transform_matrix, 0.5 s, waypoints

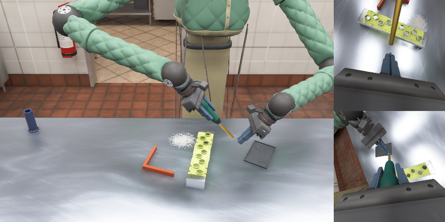R 701 -75 249, 1 65 -76, 90 -33 -27, 34. L 699 55 118, 1 -60 -80, -100 5 -5, 2. Base. Camera 1617 -223 877, -83 -1 -56, -1 100 0
right matrix: 0.427 0.904 0.010 0.701 0.681 -0.329 0.654 -0.075 0.595 -0.273 -0.756 0.249; gripper: 0.034
left matrix: -0.073 -0.997 0.006 0.699 -0.799 0.055 -0.599 0.055 0.597 -0.048 -0.801 0.118; gripper: 0.002
base: 0.000 0.000 0.000

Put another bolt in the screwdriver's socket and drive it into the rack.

right matrix: 0.427 0.904 0.010 0.701 0.680 -0.329 0.655 -0.075 0.595 -0.273 -0.756 0.249; gripper: 0.000
left matrix: 0.004 -1.000 0.006 0.701 -0.790 -0.007 -0.613 0.052 0.613 -0.003 -0.790 0.120; gripper: 0.000
